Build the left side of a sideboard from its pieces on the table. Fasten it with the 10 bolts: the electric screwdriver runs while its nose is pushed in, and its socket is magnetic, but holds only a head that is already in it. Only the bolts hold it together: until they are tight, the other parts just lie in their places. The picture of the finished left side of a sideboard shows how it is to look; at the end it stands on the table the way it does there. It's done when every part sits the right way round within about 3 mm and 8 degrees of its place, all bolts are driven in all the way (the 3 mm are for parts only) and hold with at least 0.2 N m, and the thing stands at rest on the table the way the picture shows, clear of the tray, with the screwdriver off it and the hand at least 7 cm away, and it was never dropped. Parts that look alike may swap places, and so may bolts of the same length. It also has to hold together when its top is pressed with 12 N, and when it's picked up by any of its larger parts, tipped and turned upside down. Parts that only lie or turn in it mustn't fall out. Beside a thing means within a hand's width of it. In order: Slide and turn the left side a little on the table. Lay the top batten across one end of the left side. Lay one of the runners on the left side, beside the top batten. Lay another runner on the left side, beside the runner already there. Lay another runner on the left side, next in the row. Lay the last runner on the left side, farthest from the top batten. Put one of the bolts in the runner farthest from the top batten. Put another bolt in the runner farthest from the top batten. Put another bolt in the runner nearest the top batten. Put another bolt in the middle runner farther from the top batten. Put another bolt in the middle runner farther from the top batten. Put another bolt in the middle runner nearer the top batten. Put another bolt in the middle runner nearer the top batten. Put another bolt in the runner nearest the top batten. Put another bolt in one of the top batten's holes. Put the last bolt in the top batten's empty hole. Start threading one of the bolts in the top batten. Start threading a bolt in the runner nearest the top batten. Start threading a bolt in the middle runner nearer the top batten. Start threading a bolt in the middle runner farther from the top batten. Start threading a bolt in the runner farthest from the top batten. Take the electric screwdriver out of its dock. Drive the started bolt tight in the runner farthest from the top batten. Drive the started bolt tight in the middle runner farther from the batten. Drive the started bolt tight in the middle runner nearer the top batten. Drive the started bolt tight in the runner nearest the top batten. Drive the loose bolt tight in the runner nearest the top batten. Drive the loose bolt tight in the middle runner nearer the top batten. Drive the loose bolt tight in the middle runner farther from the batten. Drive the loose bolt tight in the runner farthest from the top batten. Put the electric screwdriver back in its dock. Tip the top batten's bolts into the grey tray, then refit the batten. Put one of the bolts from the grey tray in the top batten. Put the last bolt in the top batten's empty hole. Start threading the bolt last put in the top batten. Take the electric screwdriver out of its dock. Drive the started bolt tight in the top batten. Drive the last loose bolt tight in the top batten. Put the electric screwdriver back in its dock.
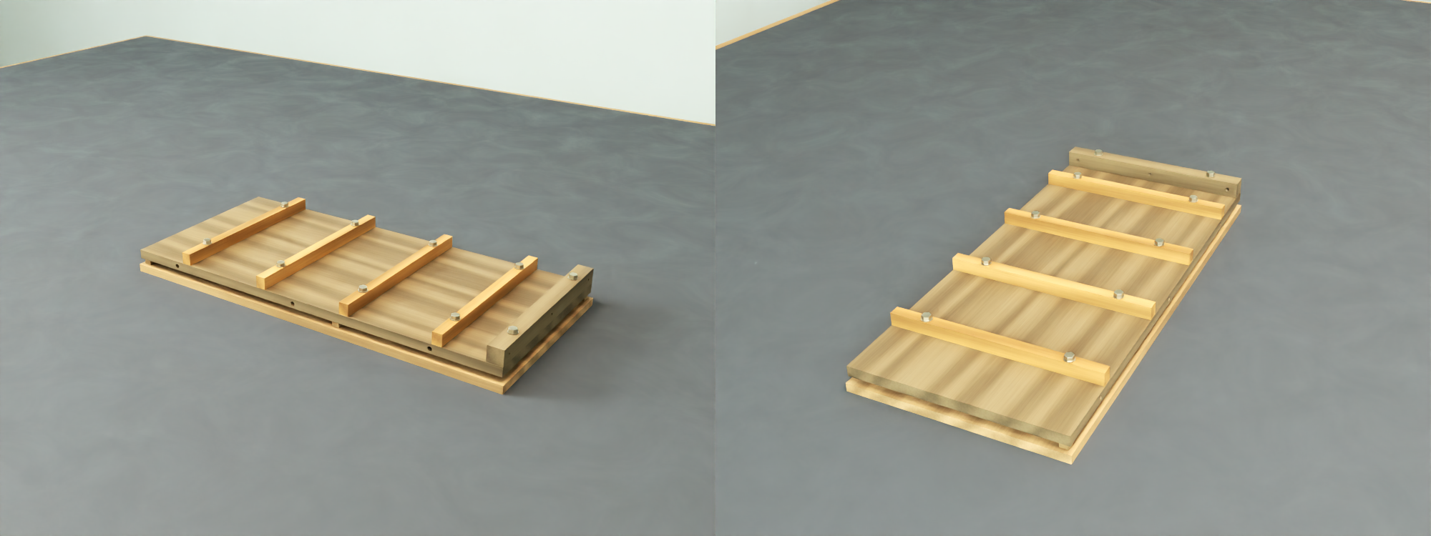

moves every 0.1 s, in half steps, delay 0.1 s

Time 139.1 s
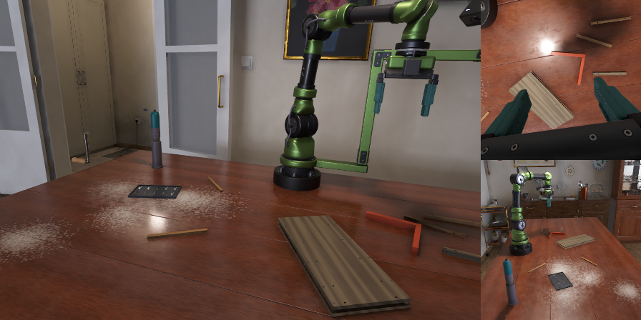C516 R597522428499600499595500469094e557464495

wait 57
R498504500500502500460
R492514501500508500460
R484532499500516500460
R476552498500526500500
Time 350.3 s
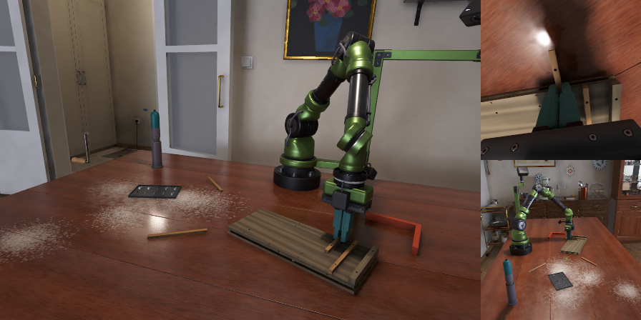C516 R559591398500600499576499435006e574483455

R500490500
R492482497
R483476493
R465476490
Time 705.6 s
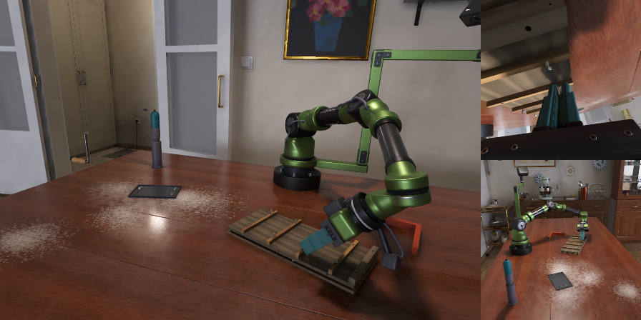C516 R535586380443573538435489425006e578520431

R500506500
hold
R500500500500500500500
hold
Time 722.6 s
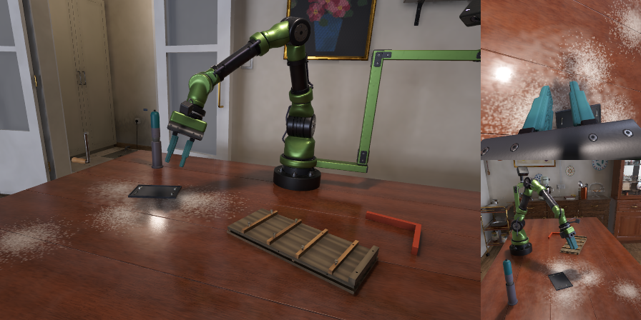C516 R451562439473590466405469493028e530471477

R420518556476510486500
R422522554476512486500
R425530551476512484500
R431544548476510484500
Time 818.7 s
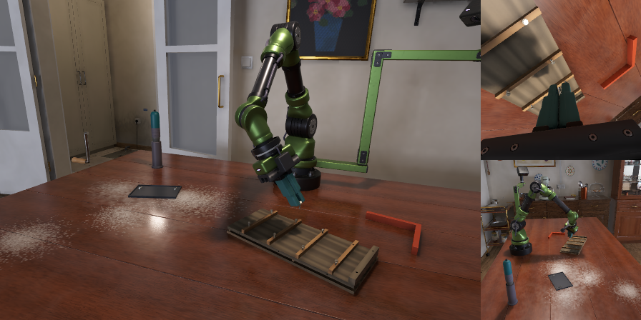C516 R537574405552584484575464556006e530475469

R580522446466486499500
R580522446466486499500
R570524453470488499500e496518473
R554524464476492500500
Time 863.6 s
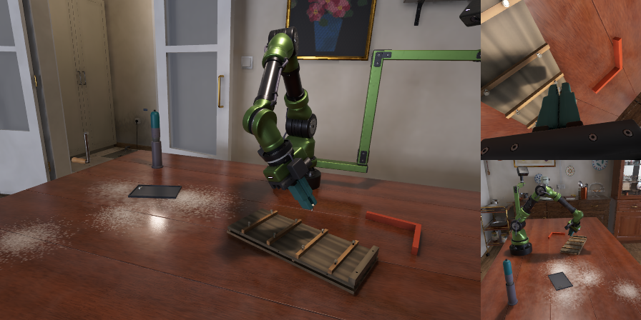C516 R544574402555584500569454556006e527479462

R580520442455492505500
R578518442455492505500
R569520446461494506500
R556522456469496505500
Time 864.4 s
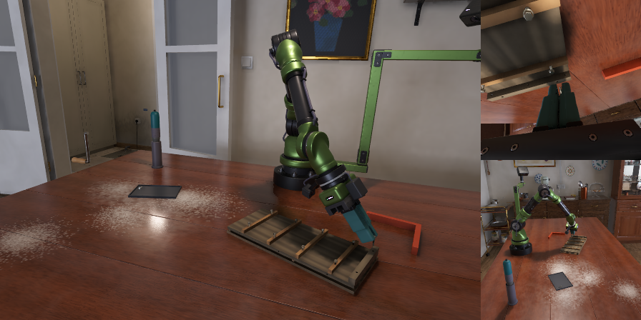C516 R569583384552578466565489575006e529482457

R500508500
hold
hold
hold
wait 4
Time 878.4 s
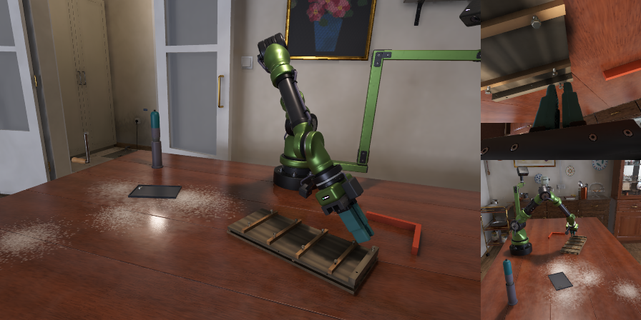C516 R566582385552579466566489574011e521483461

R430486543520506503500
R417490551524510502500
R412494557526512502500
R407494560526512504500
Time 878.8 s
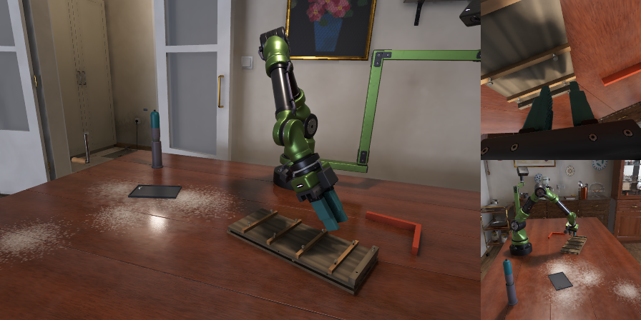C516 R550579395548584475571479568028e522478468

R407492560527510506500
R409492560527510506500
R409494560525512506500
R407494560525512506500
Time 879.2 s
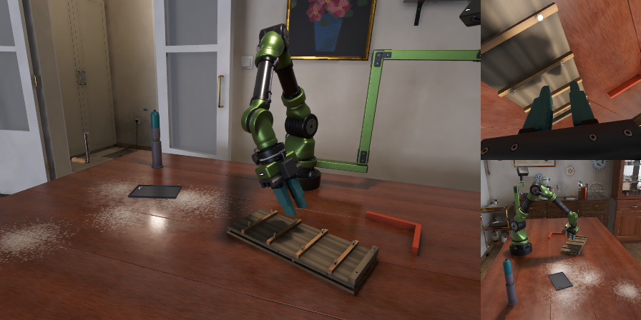C516 R529577408543590488577470556028e522476473

R406494558527512506500
R406494556527512508500
R408494554525512508500
R408494556525514508500
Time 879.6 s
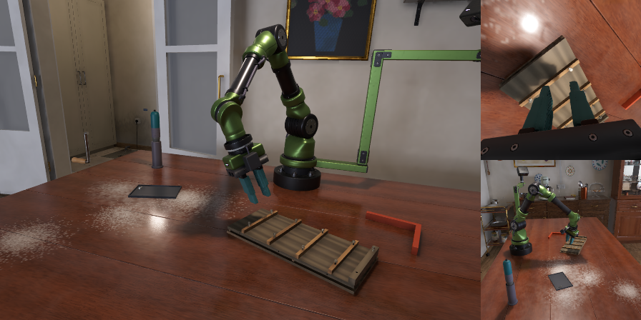C516 R509576421537593502584465542028e519477474

R406496558525514510500
R406498558525512510500
R410502554525512510500
R412506555524512512500
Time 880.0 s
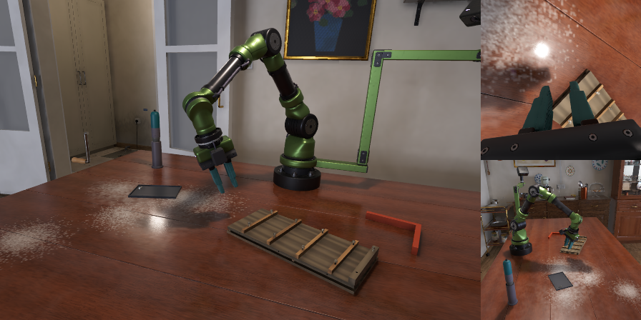C516 R488575434532593516590465526028e513481473

R410512554524512512500
R410514554522512514500
R410514556522512514500
R410514556522512514500
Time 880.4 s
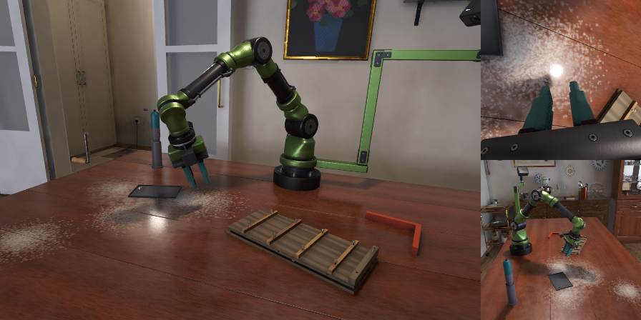C516 R468577446525592530595470511028e506488470

R412514555522512514500
R412512557522512516500
R412510557522512516500
R410512556522510516500
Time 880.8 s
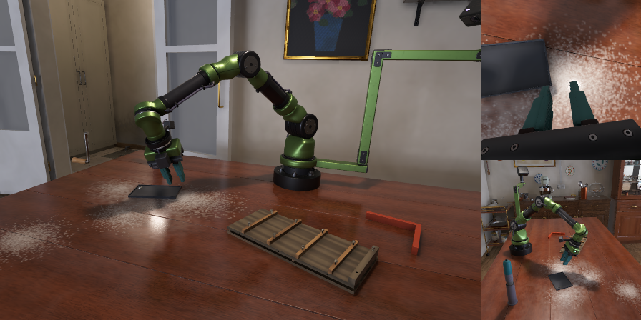C516 R451580457520589541598478499028e500495468

R410514556522510516500
R415514551519510517500
R420516544518510517500
R431518537514508512500
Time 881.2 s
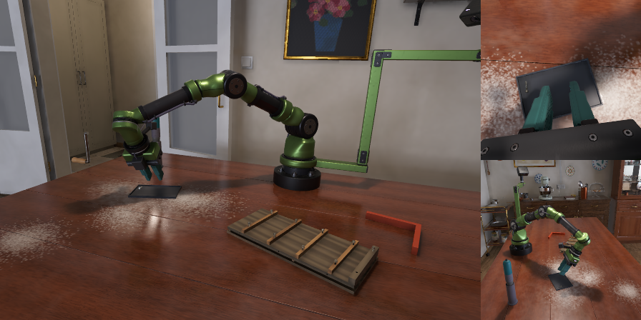C516 R429583470513583555599493487028e489514467

R451520529511504510500
R469518519507502507500
R484514510
R495508503
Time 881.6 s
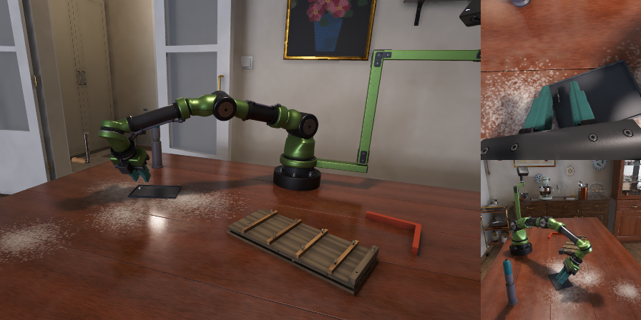C516 R419587476511579560598500483028e484526468

R500504500
hold
hold
hold
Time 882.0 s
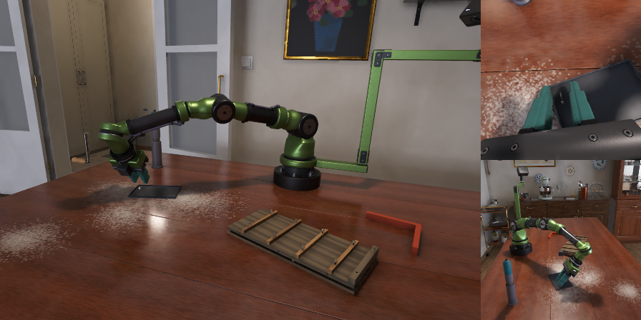C516 R419587476510579560599500483028e484526468

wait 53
R500500500500500500485
R500502500
R498506500
R498508500
R498508500
R498508498
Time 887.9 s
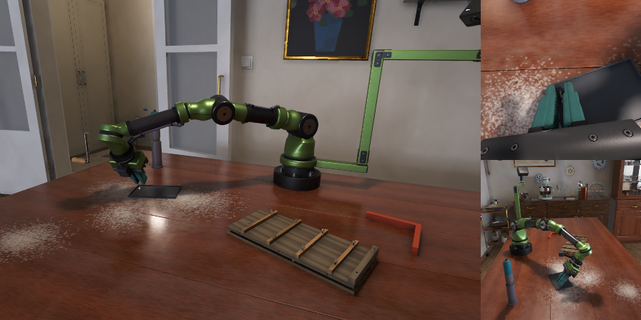C516 R419589476510579560599500483013e484527468

R498508498
R500508500
R500508500
R500508498500498500500
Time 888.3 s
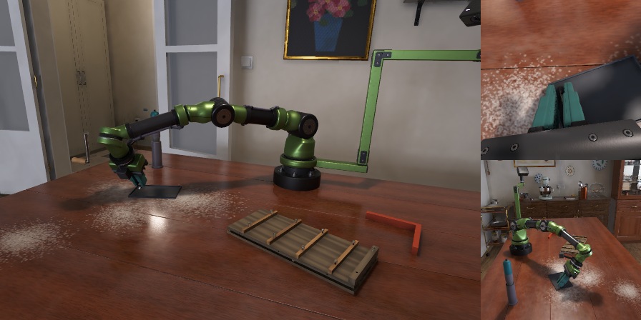C516 R419590476511579560599500483013e484529468

R500504500500492500500
R502500500500482500500
R504500501498474500500
R506500501498470502500
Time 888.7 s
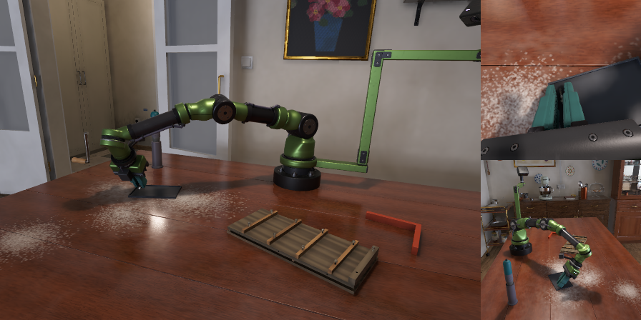C516 R419591476505579561600500493013e486521467

R508500501500470502500
R509500497502470500500
R504496499502478500500
R502492502500488500500
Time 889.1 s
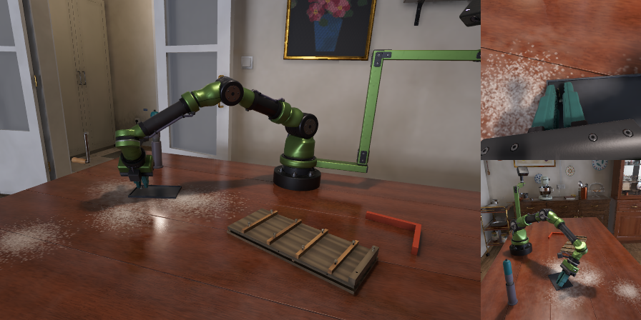C516 R420591476492579561599500513013e490512466

R500490502500496500515
R498484500
R498484500
R498490500
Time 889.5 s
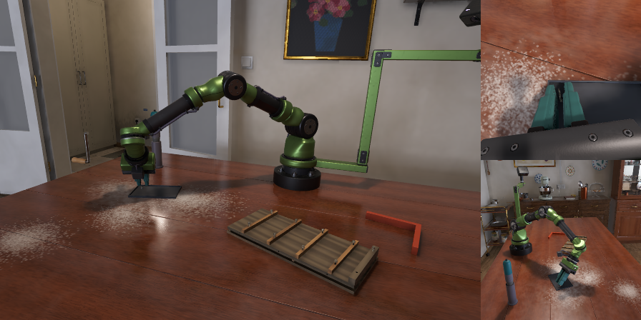C516 R420588476488579560598501518027e492508467

hold
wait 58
R500500500500500500485
R500502500
R498506500500502500500
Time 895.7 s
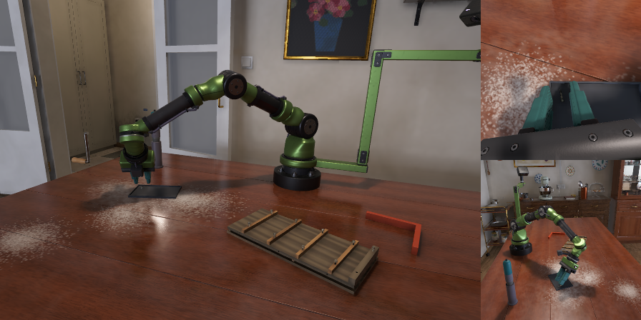C516 R420588476488579560598500518028e492508467

R498508500500504500500
R498510502500504500500
R498512502
R500512500500502500500
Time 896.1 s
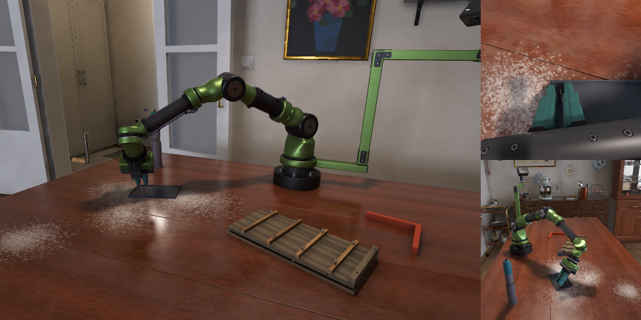C516 R420590476490579561599500516013e491511466

R500512500
R500510500
R500508500
R500506500500500500487
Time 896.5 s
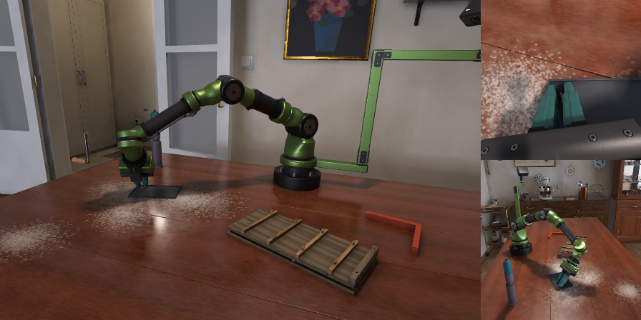C516 R420592476490579561599500515013e490512466

R500504500
hold
hold
hold
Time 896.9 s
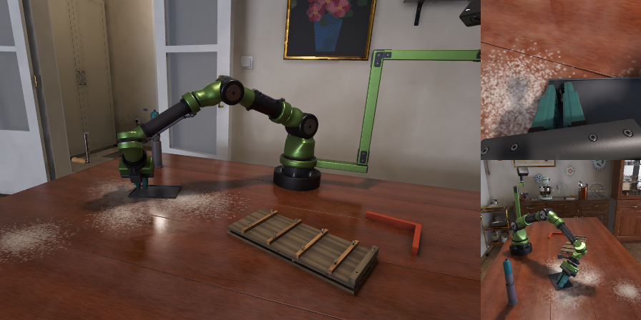C516 R420592476491579561599500515009e490512466

hold
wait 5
Re504504488
hold
hold
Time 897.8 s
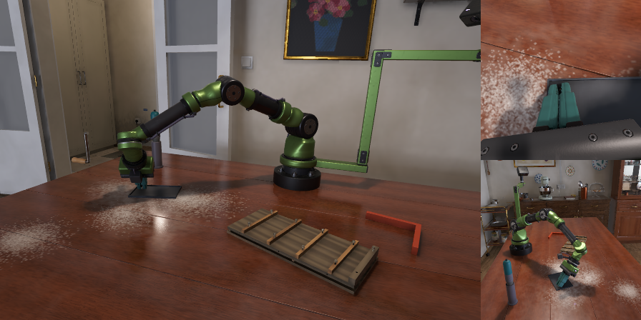C516 R420592476491579561599500515006e491513465

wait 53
R500500500
R500496500
R502488498
R511480492498498498500
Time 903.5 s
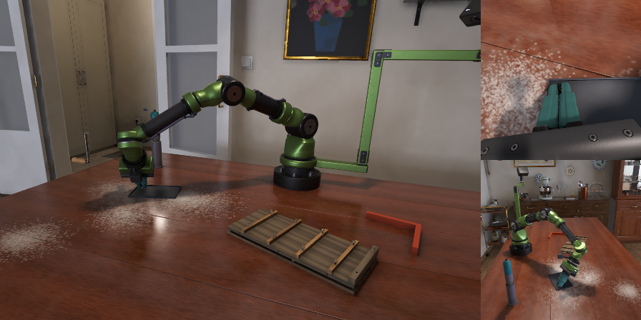C516 R420591476490579561599500515006e491512465

R523474481495498493500
R540474466490498488500
R556476454486496486500
R568482444484494485500
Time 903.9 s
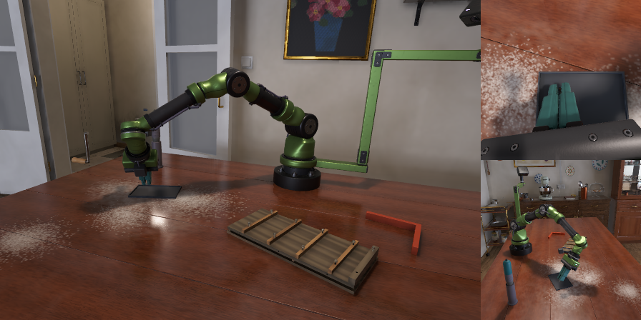C516 R428586469495584555598494518006e496504465

R575486439482494483500
R575488437481494481500
R575488435481494481500
R580486434481494483500
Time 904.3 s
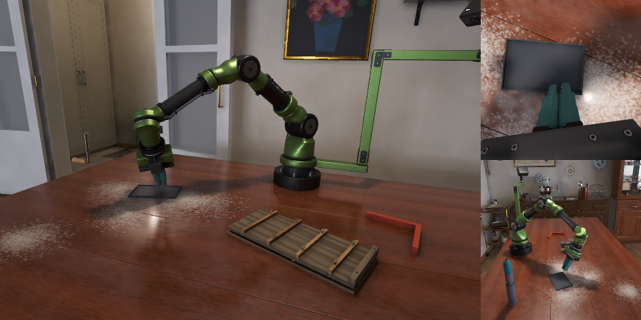C516 R445583455504590542596484525006e502495465

R582486434481494483500
R580486434481494483500
R577486436480494485500
R577484439480492485500
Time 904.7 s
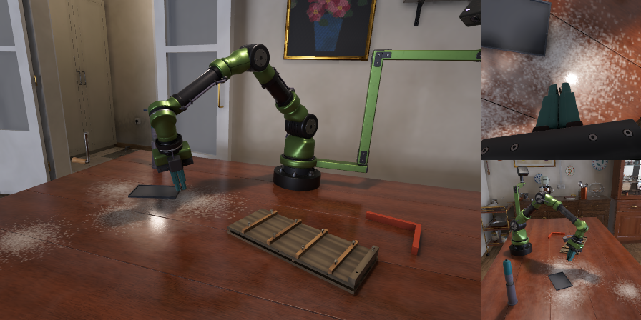C516 R463580440513595529592477532006e508488467

R575484439478492484500
R575484437478494484500
R577486438480494485500
R579490436480492485500
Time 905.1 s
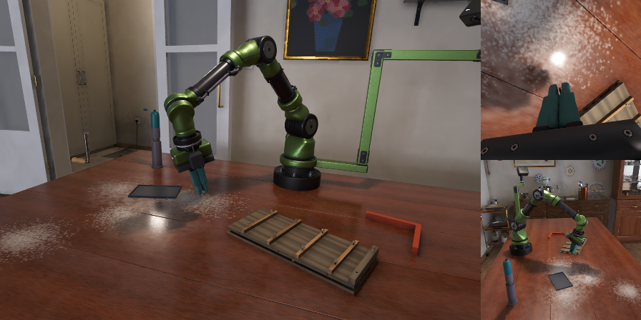C516 R480576427523596515587473541006e513484468

R579494436478492486500
R577498436478494486500
R577500436478494486500
R578502434476492486500
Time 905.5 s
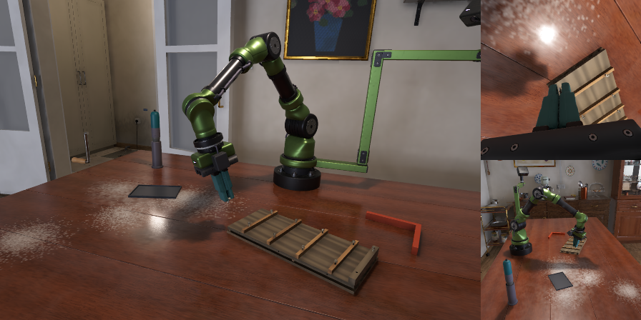C516 R497576412533594501581471551006e515482468

R576504433476492488500
R576504433478494488500
R578504434478494488500
R578506434476494488500
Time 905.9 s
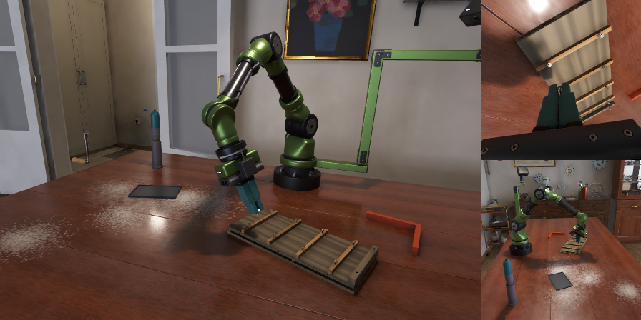C516 R512576399541591488576474559006e516483466

R578506434476494488500
R579506436475494490500
R579504438475494490500
R577504439475494490500
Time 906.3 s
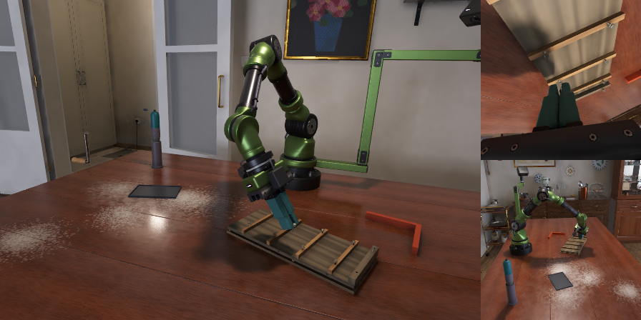C516 R532578383550582473570480568006e515486461

R577506438475494490500
R577506438477496492500
R568508442479496493500
R552514454481496493500
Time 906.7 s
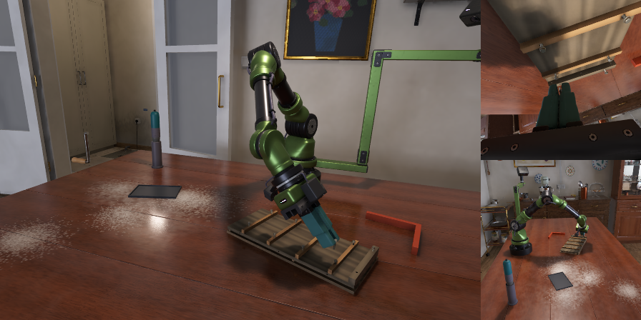C516 R549579370557573462566487574006e514493455

R536518467486498496500
R519520483492500499500
R507518493
R500514498
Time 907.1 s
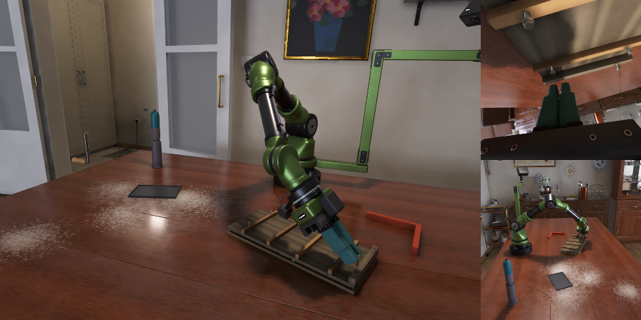C516 R554583365559569458565491575006e512498452

R500508500
hold
hold
R498500500
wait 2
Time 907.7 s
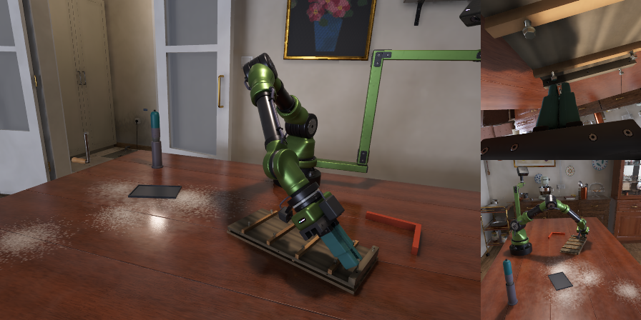C516 R554584365558569458565491575006e512499451

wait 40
R502500500
R502502498
R502504498
R502506500
R502506500
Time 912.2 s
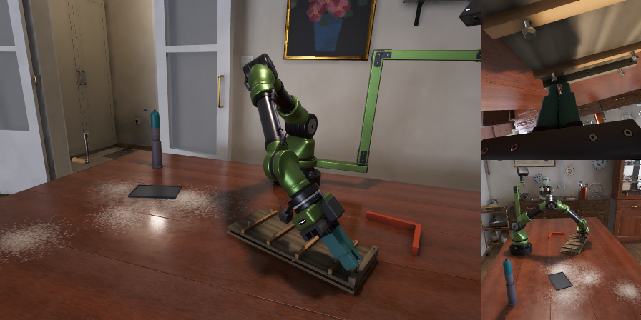C516 R554585365558569458565491575006e512499451

R500508500
hold
R498506500
R500500500
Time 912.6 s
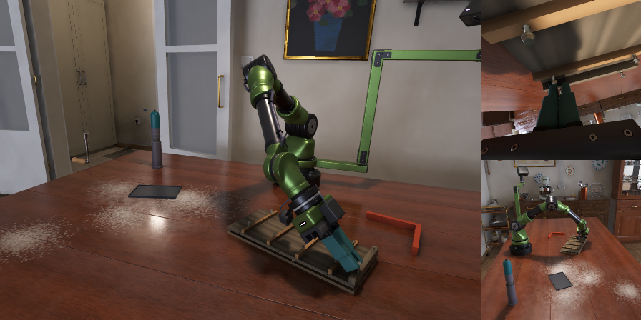C516 R555586365559569457565491575006e511500451

hold
hold
hold
hold
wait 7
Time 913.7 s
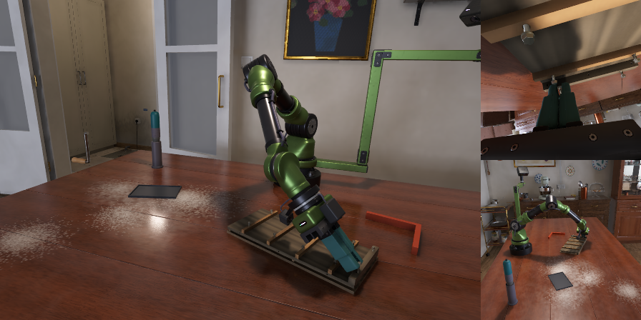C516 R555586365559569458565491575006e512500451

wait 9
R500496500
R500494500
hold
hold
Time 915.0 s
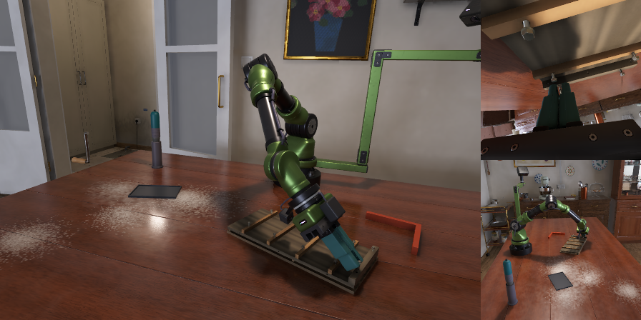C516 R555585365558569458565491575006e512499451

R500502500
hold
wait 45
R498502500
R498504500
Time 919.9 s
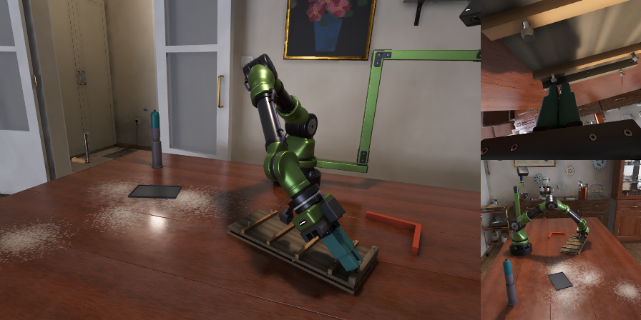C516 R554585365559569458565491575006e512499451

R500506500
R500506500
hold
R500506502
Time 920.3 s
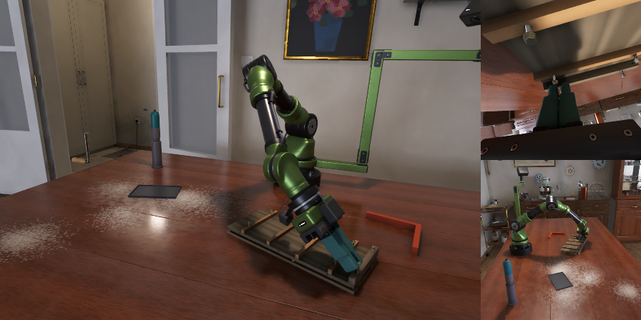C516 R554586365559569457565491575006e511500451

R500508502
hold
R500500500500500500500
hold
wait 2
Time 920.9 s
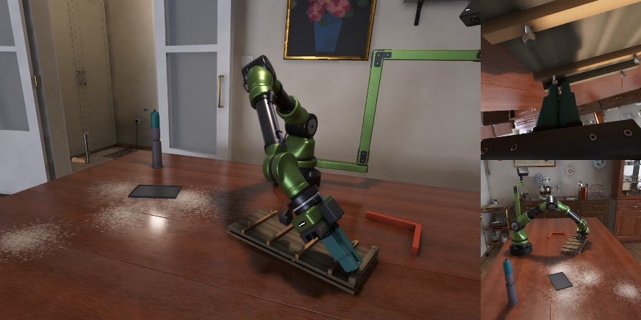C516 R554586365559569457565491575006e511500451

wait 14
R500498500
R500494500
R500494500
hold
